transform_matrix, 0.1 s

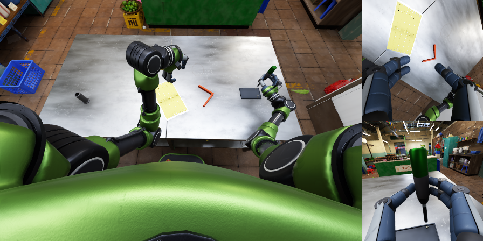R 685 -524 914, 100 -7 -1, -7 -100 2, 23, tips 0 -21 145, 12 19 146, -12 19 146. L 491 41 1129, 35 -13 -93, 65 -68 34, 50, tips 0 34 145, 12 -33 146, -12 -33 146. Base. Camera 90 1 1577, 36 2 -93, 6 -100 0
right matrix: 0.010 -0.073 0.997 0.685 0.018 -0.997 -0.073 -0.524 1.000 0.019 -0.009 0.914; gripper: 0.023; thumb: 0.000 -0.021 0.145; index: 0.012 0.019 0.146; middle: -0.012 0.019 0.146
left matrix: 0.672 0.651 0.353 0.491 0.724 -0.678 -0.127 0.041 0.157 0.341 -0.927 1.129; gripper: 0.050; thumb: 0.000 0.034 0.145; index: 0.012 -0.033 0.146; middle: -0.012 -0.033 0.146
base: 0.000 0.000 0.000

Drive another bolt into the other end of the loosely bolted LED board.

right matrix: 0.020 0.029 0.999 0.685 0.140 -0.990 0.026 -0.508 0.990 0.139 -0.024 0.917; gripper: 0.008; thumb: 0.000 0.000 0.136; index: 0.012 0.001 0.139; middle: -0.012 0.002 0.139
left matrix: 0.672 0.651 0.353 0.491 0.724 -0.678 -0.128 0.041 0.156 0.342 -0.927 1.129; middle: -0.012 -0.032 0.147
